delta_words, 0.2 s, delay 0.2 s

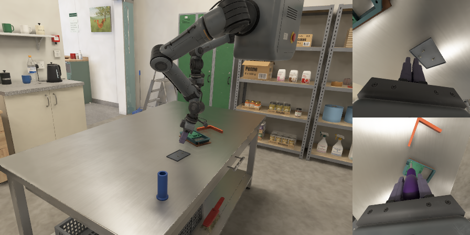R 129 301 1441, 0 100 0, 92 0 -39, 34. L 46 492 1173, -34 94 7, 0 7 -100, 8. Base. Camera 561, 1 29 96, 100 -3 0

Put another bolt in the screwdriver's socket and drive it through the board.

R up 1 close 10 L left 9 down 25 near 27 tipnear 4 cw 1 tipleft 3 open 1
